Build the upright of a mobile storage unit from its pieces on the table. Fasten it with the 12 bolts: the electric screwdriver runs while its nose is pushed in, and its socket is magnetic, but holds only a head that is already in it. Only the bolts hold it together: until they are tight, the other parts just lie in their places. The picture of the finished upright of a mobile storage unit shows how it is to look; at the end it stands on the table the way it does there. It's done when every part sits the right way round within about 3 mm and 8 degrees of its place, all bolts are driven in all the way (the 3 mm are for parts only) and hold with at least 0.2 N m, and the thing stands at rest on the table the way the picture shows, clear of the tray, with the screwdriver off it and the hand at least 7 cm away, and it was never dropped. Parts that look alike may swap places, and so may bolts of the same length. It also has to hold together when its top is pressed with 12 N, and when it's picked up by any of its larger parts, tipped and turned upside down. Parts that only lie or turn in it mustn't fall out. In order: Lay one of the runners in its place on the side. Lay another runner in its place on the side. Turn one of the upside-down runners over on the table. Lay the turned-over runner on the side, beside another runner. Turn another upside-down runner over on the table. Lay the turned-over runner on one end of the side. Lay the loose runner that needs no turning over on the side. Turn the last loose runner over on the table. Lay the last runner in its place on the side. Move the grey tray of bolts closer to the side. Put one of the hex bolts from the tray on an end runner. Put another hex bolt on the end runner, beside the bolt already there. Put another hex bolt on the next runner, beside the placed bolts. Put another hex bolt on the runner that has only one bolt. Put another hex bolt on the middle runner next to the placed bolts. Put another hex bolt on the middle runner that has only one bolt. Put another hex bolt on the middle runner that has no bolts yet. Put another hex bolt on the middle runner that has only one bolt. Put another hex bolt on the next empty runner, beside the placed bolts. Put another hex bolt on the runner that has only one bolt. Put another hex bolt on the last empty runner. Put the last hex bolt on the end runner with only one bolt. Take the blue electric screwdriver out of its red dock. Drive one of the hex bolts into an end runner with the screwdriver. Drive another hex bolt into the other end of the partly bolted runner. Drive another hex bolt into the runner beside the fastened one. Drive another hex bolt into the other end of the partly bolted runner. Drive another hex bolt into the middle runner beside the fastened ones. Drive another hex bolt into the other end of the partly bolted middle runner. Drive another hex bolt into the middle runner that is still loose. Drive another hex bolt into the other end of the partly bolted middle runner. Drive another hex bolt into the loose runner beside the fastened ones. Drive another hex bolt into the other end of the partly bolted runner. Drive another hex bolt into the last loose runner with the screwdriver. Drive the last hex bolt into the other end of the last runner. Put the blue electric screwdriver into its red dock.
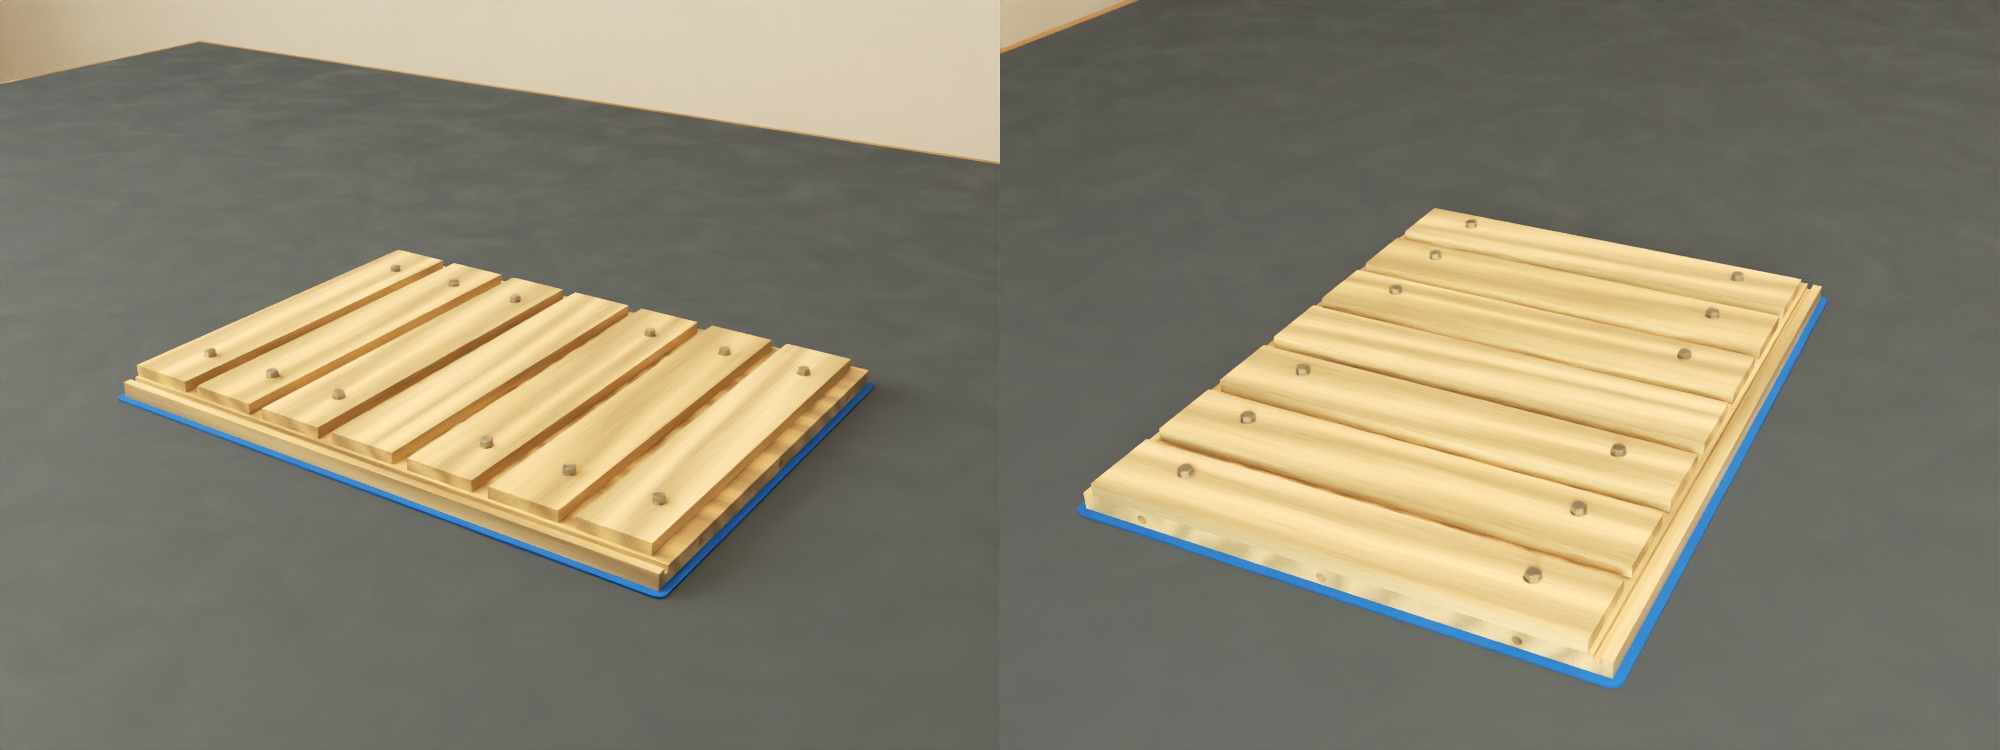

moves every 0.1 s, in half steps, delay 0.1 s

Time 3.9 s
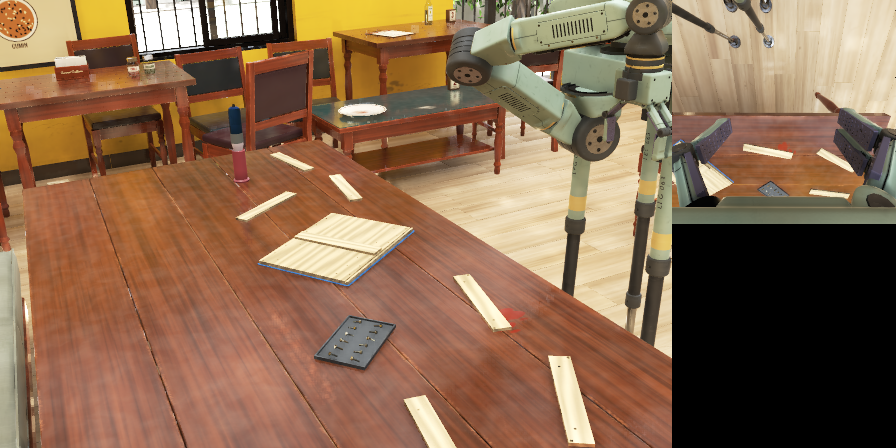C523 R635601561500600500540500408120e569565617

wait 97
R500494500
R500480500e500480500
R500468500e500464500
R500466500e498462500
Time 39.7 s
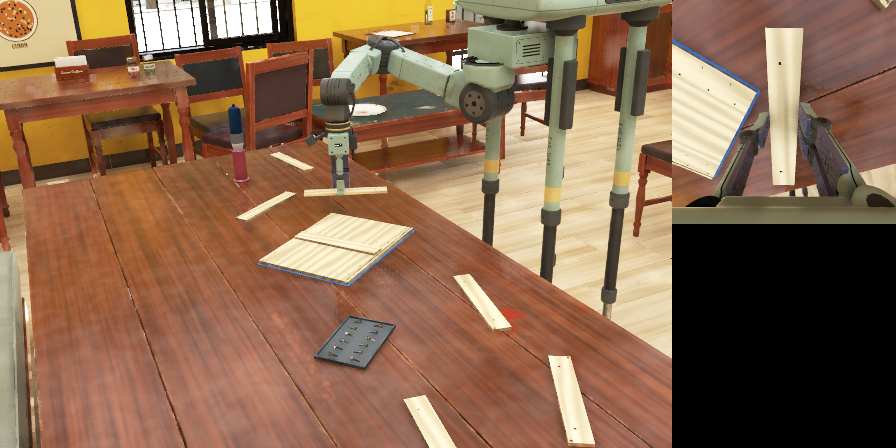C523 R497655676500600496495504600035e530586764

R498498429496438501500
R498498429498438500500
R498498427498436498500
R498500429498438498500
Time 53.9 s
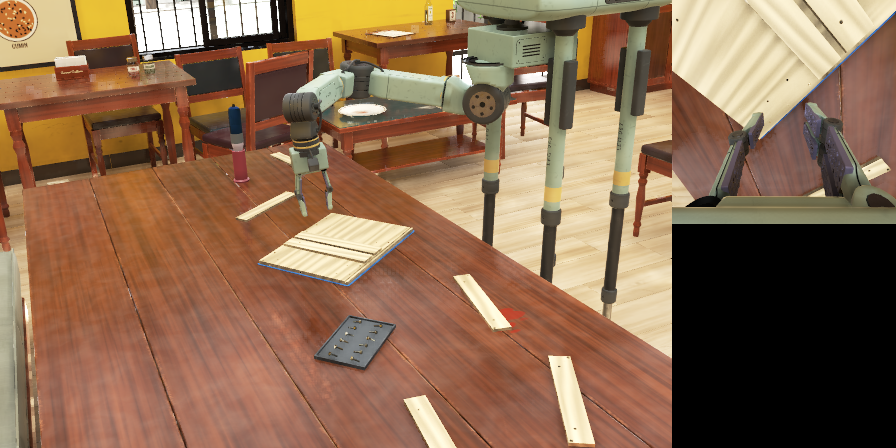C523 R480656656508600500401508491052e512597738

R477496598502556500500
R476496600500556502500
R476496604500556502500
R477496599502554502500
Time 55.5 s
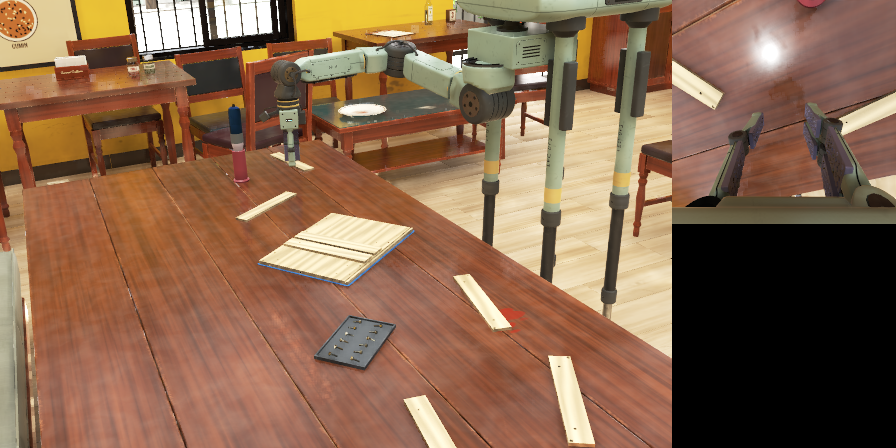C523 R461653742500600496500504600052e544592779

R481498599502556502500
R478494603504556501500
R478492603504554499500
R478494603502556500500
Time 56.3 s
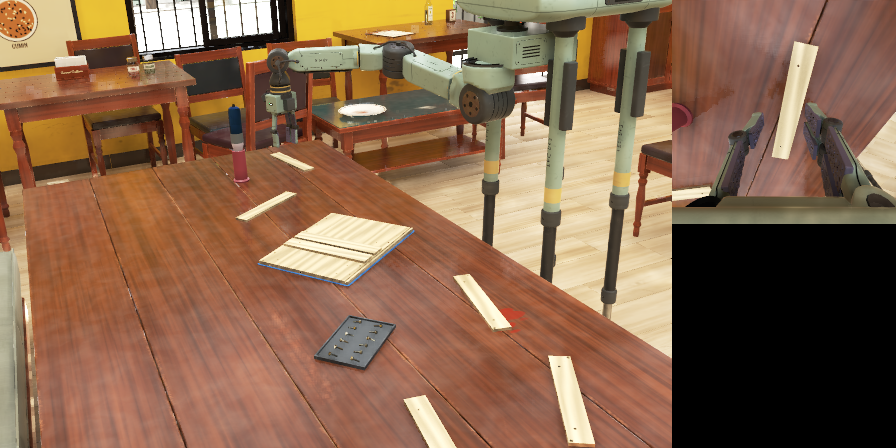C523 R452652788500600499576501565052e542594777

R490510539502522500500
R492512520502510502500
R496508509502504502500
hold
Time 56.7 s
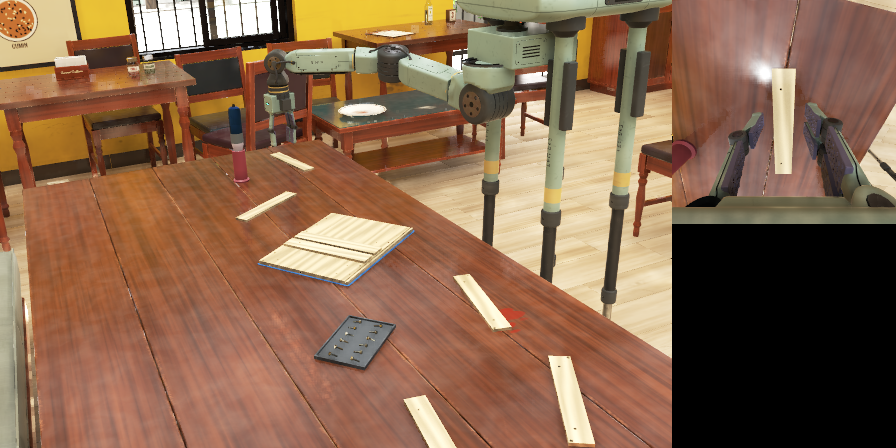C523 R450654794499600500583500556052e539595776

hold
R500500498
hold
hold
hold
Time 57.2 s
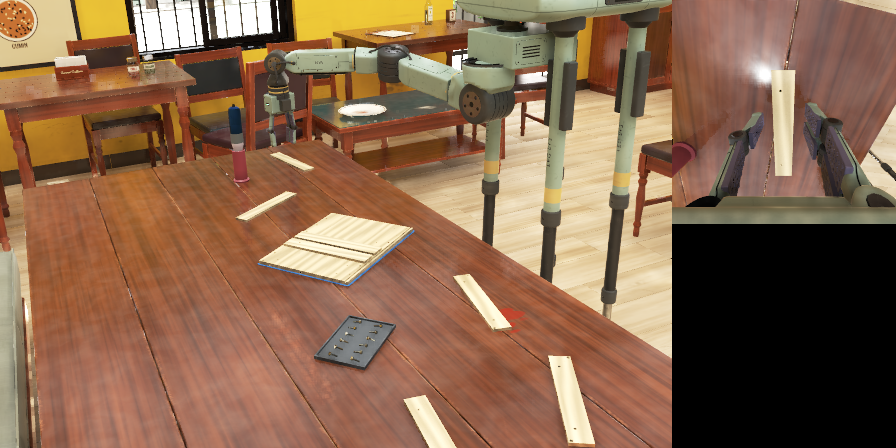C523 R450654794499600500583500556052e539595776

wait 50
R503504495
R506510490500500500494
R513520483
R517528476
R519534473
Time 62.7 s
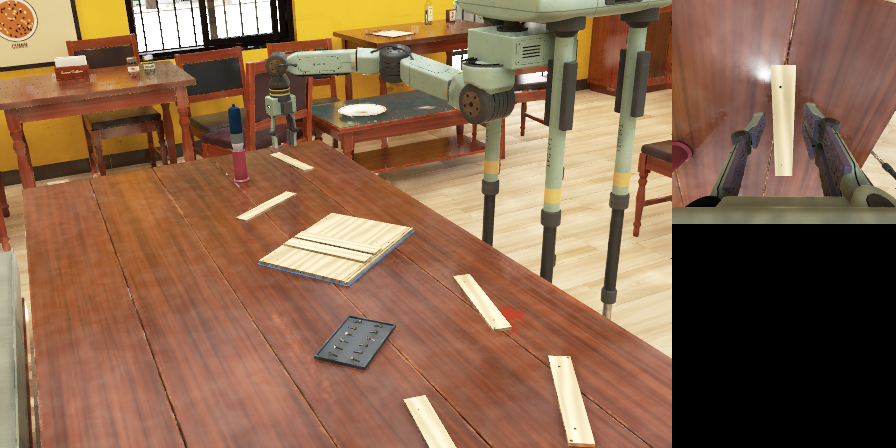C523 R452657791499600501583500556046e543596779

R517536474
R512532479
R507526486
R503518495
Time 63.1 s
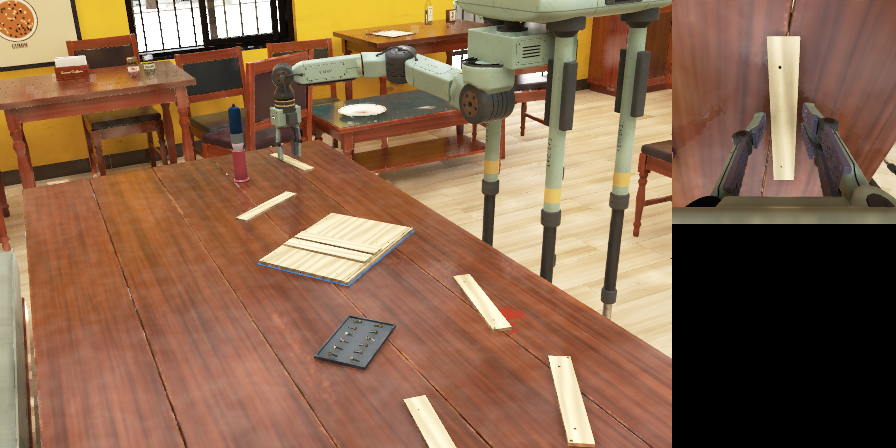C523 R455664786499600501583500556046e546598781

R502512500
R500506502
R500504502
R500504502500498500500
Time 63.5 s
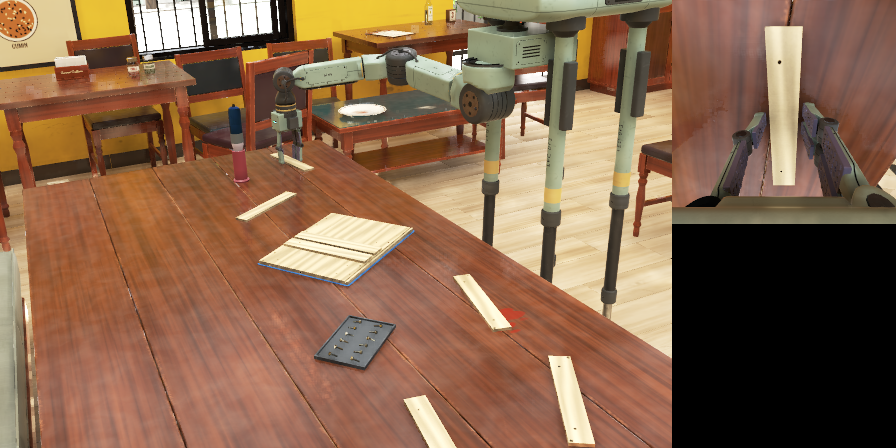C523 R456666785499600500583500556046e546599781

hold
R500504502500500500500
hold
hold
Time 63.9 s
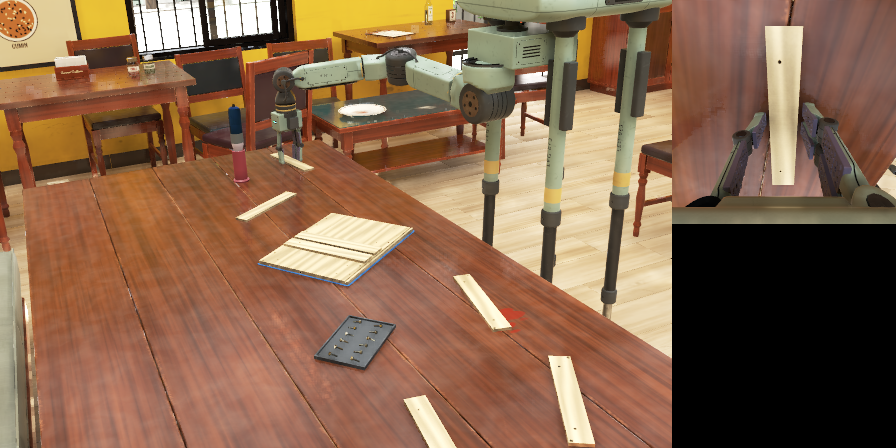C523 R456666785500600500583500556046e546599781

R500502500
R500500500
R500498500500500500481
hold
hold
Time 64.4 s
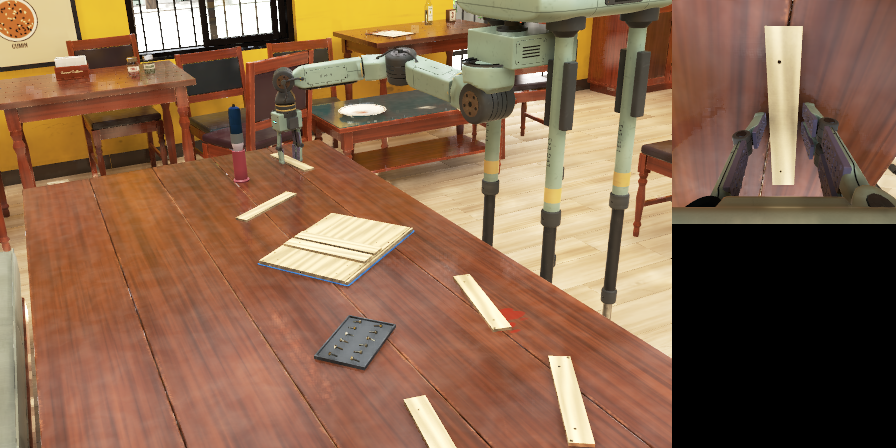C523 R456666785500600500583500556039e546599781

hold
hold
hold
hold
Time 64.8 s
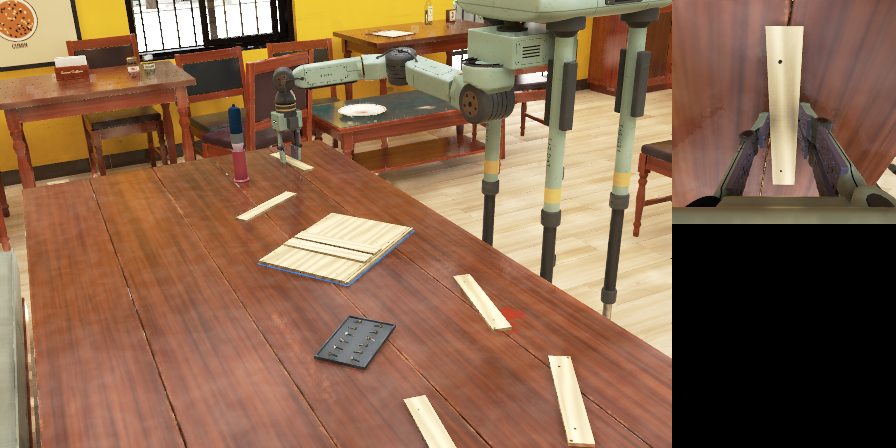C523 R456666785500600500583500556035e546599781

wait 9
R500494500
R500484502
R502474498500498500500
R504466491500494500500
R509464477500484500500
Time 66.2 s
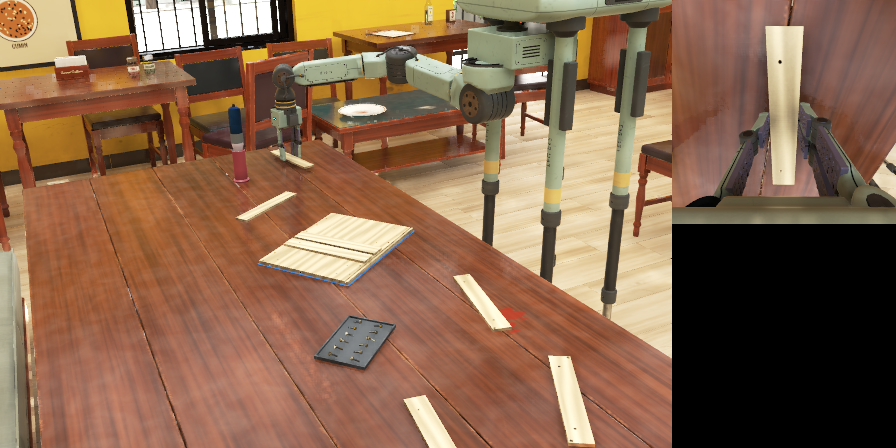C523 R456662785500600500582500557035e547596781

R517464459500474500500
R525474439502460498500
R532486423502448498500
R533494410500442498500
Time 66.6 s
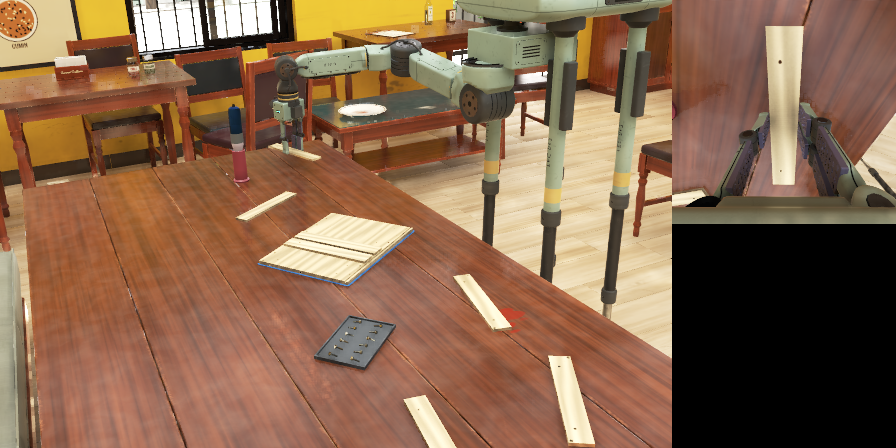C523 R460656774500600502566499575035e551591783

R534496406500440498500
R534498406502438498500e505500503
R536500406502438498500
R536500408500440498500
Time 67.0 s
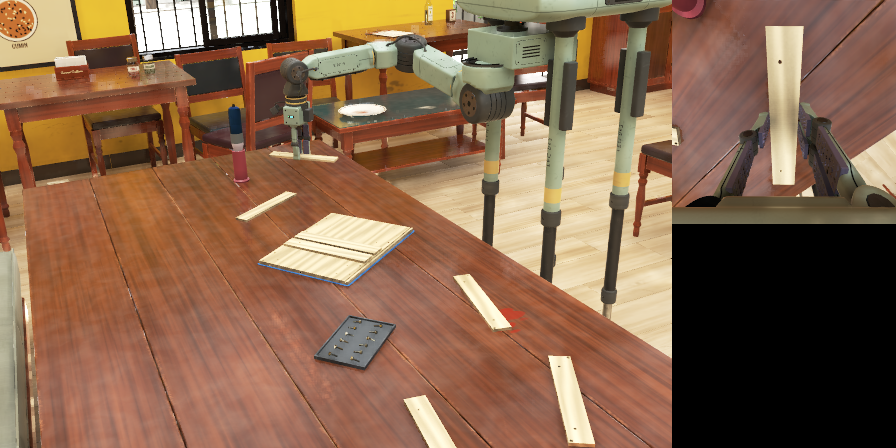C523 R468655754500600503526497597035e553590784

R538496405500438498500
R538496405502438498500
R536498406502438500500
R535498408500438500500
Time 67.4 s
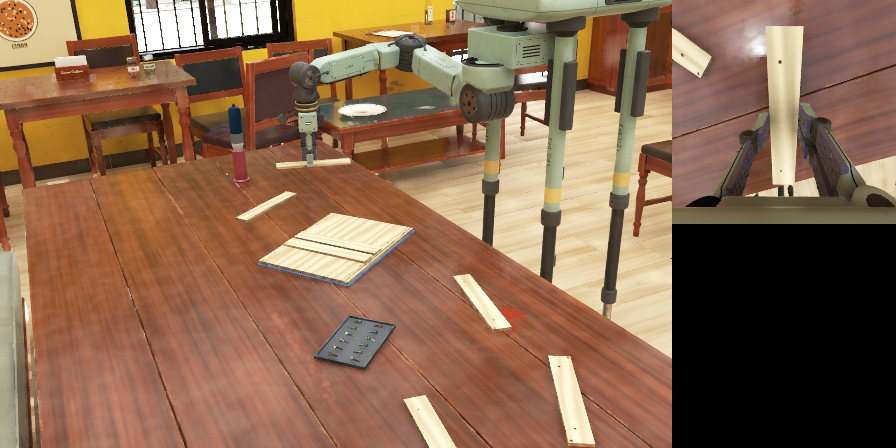C523 R476654734499600505479495598035e551589782

R535498410500438500500
R535498410500440500500
R537500410500440500500
R538500407502440500500
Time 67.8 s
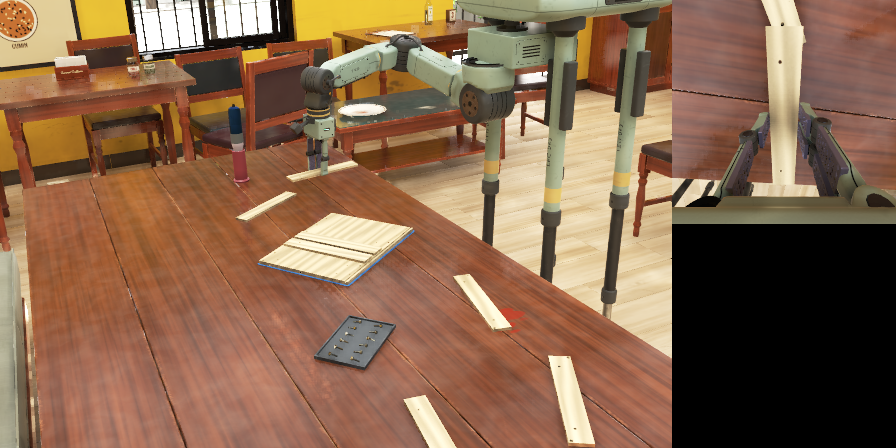C523 R484654714496600504437494578035e545588779

R538500405500438502500
R535500408500440502500
R533500409500440500500
R534498406500438500500
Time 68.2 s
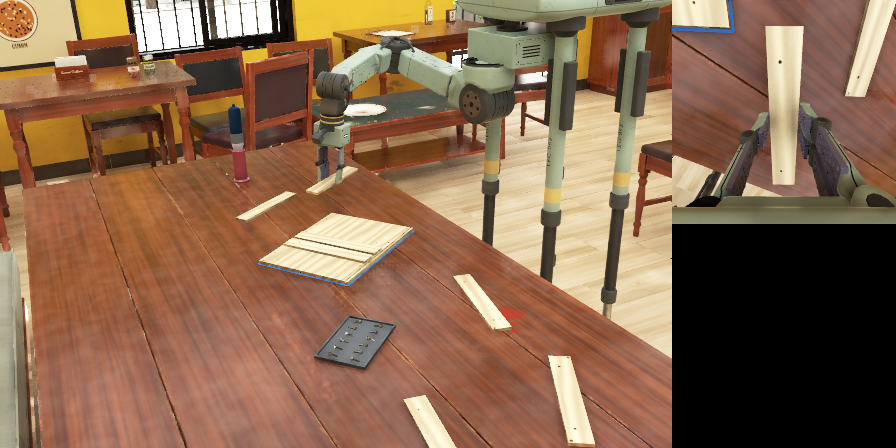C523 R492654693493600503409492541035e536588771

R534496406498438502500
R533494409498440502500
R533496409500440502500
R534498406500438500500e449512438
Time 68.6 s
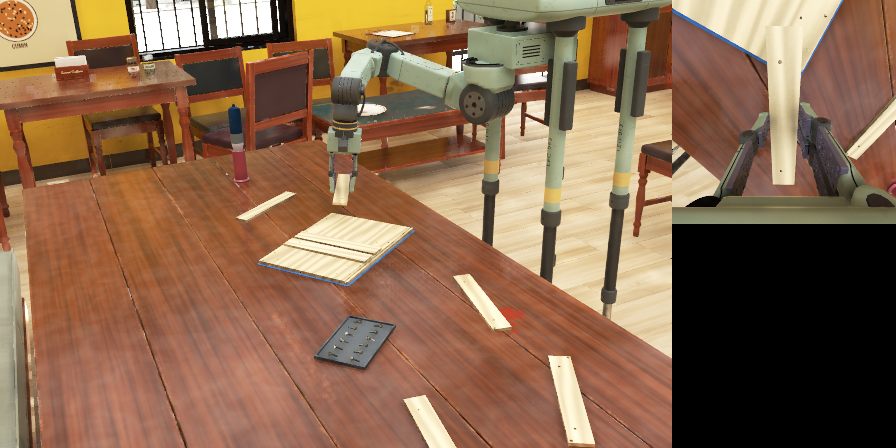C523 R500653673491600500401491495035e525589759

R535500408498440500500
R535502410497440503500
R537500410497438503500
R539500409498440500500
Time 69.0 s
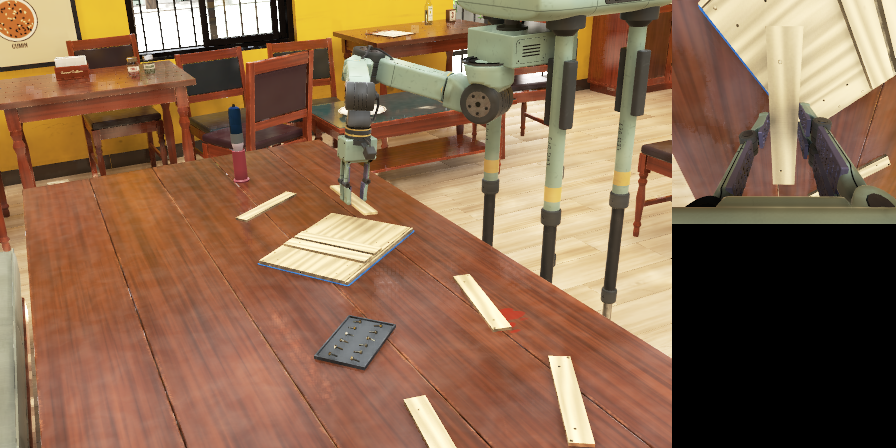C523 R507653652491599495414489450035e515591744

R536502414498444500500
R532506423498450500500
R523508439498462500500
R516510462498474500500
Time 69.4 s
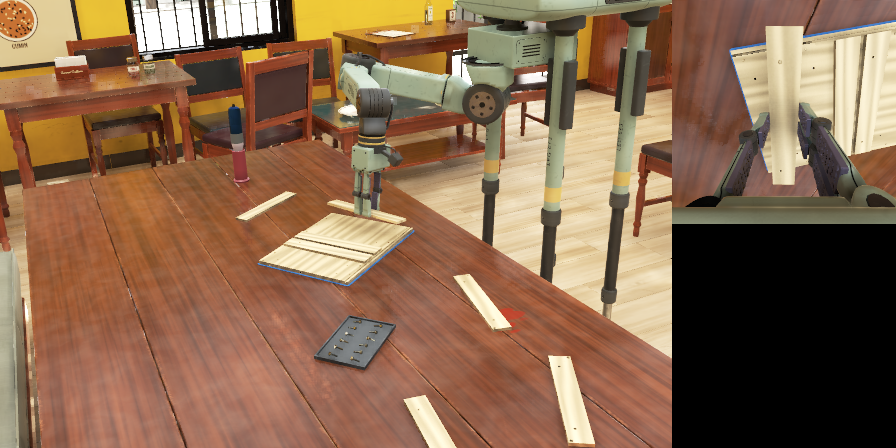C523 R515654635493599491440489421035e510593729

R506510482498486502500
R502506491
hold
hold
